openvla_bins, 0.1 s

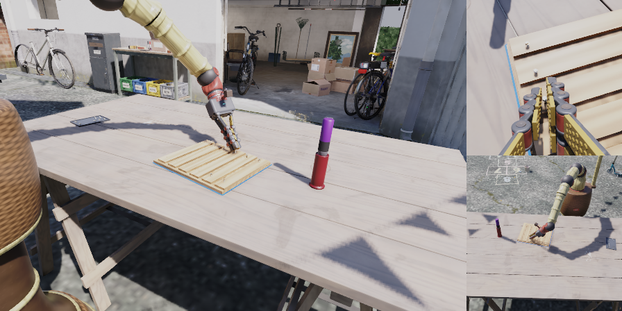R 8 -39 1030, 37 92 -13, -80 24 -55, 6. Base. Camera 437, 4 -91 -41

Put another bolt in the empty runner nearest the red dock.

129 129 129 128 128 128 0 128 128 128
